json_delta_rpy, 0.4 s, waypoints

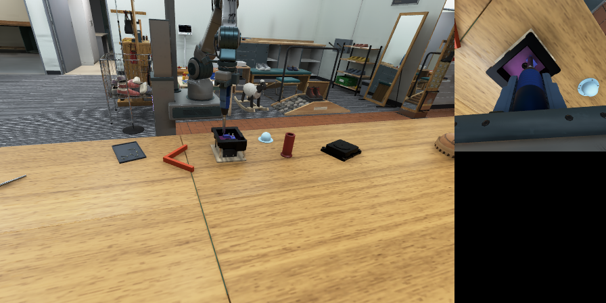R 54 -503 199, 0 0 -100, 62 78 0, 33. Base. Camera -208 -1335 458, 28 84 -47, 95 -29 6

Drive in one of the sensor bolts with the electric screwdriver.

{"arm": {"position": {"x": 0.7, "y": 1.5, "z": -0.7}, "rotation": {"roll": 0.2, "pitch": 0.1, "yaw": 0.0}, "grip": 0.21}, "base": {"forward": 0.1, "left": 0.0, "turn_left": 0.0}}
